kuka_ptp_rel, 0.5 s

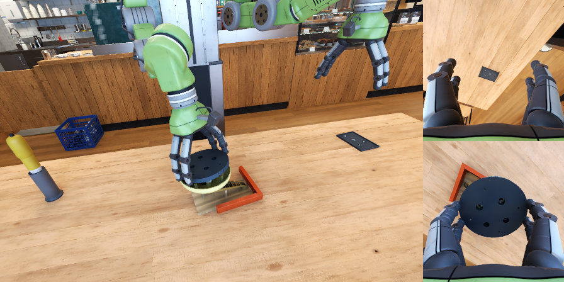R joints -14 13 35 57 47 -118 105, 584 -40 138, 11 15 -98, 65 -76 -5, 114, tips 18 -66 149, 18 65 149, -18 65 149, -18 -65 149. L joints 25 -8 86 37 64 -152 67, 481 383 270, -1 1 -100, -88 -47 0, 126, tips 18 74 147, 18 -74 147, -18 -74 147, -18 74 147. Torso joints 771. Base. Camera 971 -53 437, -84 8 -53, 14 99 -7

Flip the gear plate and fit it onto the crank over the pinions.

R: PTP_REL {A1 -0.72, A2 2.04, A3 -0.63, A4 -2.50, A5 -0.94, A6 -1.24, A7 1.13}
R: GRIP(99.0)
L: PTP_REL {A1 0.00, A2 0.05, A3 -0.05, A4 -0.02, A5 -0.02, A6 0.02, A7 -0.01}
